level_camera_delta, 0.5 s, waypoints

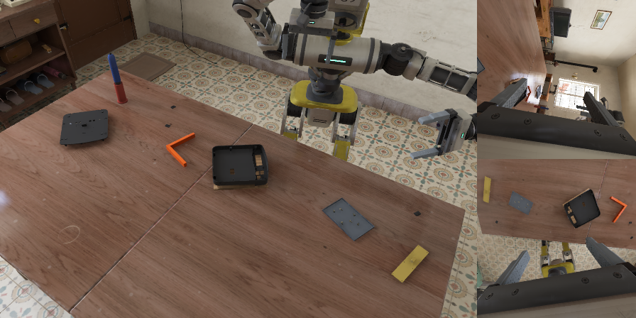R 195 494 915, 0 100 0, -97 0 23, 110. L 500 637 733, -97 12 -20, -14 -99 6, 110. Base. Camera 1748, 1 70 71, 100 -1 0

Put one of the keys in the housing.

R500500500 L487639528467550429500 B500500500
